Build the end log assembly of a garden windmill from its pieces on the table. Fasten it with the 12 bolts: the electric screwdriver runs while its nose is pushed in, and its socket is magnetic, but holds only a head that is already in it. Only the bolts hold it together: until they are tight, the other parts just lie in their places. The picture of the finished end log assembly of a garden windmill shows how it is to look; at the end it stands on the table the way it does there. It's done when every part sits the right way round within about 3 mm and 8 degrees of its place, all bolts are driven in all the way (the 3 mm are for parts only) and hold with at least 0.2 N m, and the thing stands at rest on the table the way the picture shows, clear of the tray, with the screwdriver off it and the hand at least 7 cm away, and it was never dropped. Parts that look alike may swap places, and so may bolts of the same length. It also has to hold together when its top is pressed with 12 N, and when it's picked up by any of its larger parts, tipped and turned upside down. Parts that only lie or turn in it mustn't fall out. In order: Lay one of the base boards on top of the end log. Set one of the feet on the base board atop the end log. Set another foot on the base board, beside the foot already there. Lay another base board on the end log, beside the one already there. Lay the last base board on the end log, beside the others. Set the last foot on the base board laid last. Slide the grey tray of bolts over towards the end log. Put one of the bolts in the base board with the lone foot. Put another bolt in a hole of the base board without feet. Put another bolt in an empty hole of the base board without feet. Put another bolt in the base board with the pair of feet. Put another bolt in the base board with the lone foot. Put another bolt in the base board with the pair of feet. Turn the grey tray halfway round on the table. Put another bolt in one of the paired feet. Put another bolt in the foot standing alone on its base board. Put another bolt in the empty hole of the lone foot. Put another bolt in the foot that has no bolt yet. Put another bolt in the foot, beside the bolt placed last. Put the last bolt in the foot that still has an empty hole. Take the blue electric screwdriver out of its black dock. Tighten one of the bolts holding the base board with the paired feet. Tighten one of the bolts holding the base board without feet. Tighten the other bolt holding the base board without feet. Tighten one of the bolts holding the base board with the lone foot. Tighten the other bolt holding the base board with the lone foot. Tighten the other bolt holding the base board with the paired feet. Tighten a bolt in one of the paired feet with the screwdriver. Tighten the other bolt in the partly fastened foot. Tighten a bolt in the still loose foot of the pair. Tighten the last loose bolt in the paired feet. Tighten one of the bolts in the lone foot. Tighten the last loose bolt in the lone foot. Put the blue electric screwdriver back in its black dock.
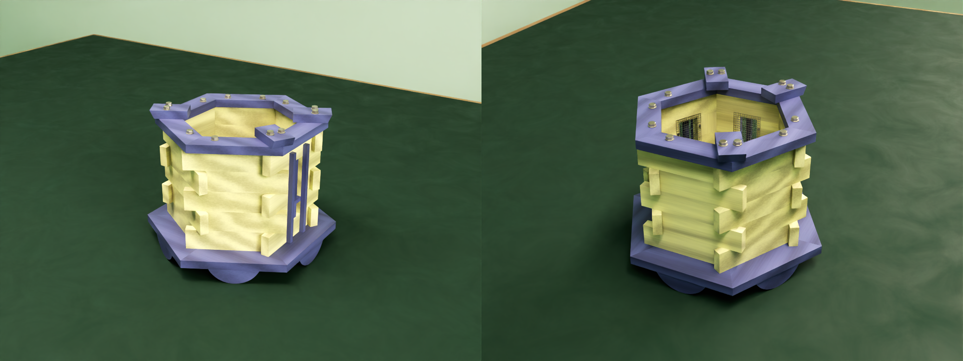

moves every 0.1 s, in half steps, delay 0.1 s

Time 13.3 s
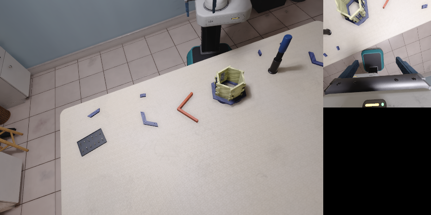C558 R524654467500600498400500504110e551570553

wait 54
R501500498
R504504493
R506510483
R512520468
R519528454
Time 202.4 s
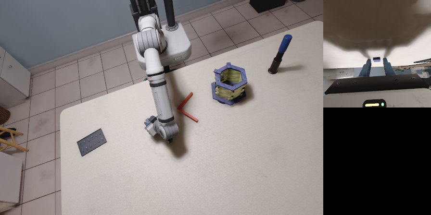C558 R445734371445563555428498430035e465634405

R500484500
R499476502498500499500
R500470500496500495500
R501470498489500490500
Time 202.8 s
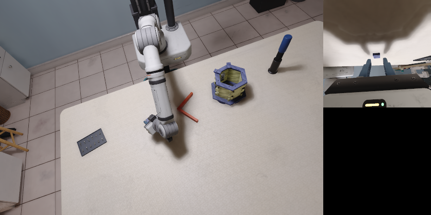C558 R445729371446565554428498430035e464630407

R501474498482500482500
R503480499475500474500
R504488497466500466500
R505492494459500461500
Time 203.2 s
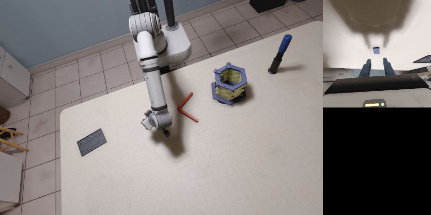C558 R446725370459582540428499431035e460617416

R505492494458500458500
R505494494458500458500
R507498495462500460500
R507500495467500467500
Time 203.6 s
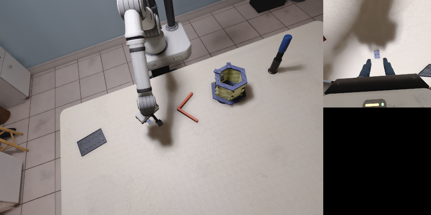C558 R447723369487598513428500431035e452603428

R504502493474502476500
R502502496482500482500
R501504498489500490500
R503506499496500495500
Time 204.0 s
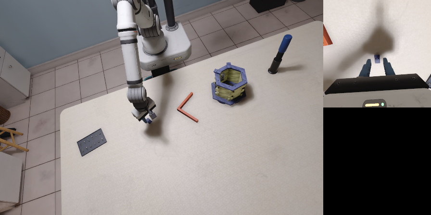C558 R447724368500600498428499431035e449599433

hold
hold
hold
hold
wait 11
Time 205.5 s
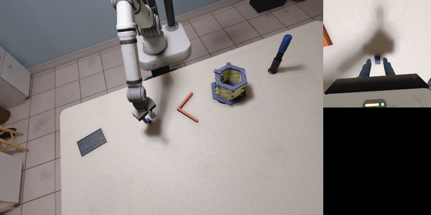C558 R448724368501600498428500431035e449600432

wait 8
R499502502
R496508503
R495516506
R492526507
R491532509
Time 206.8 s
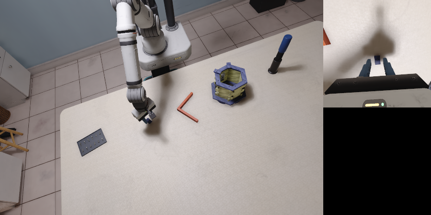C558 R447728369501600498428500431035e448601431

R489534508
R492528507
R498522504
R501512503
